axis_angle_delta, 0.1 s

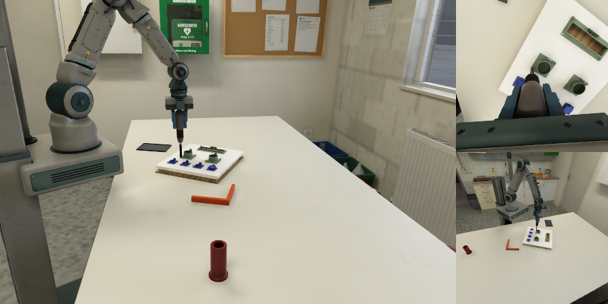R 478 5 179, 1 1 -100, 91 -42 0, 34. Base. Camera -253 -1186 569, 60 72 -34, 77 -64 2

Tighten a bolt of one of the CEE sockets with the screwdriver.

position: 0.0 0.0 -0.3; rotation: -0.81 -0.15 -0.57 0.1; gripper: 2.4
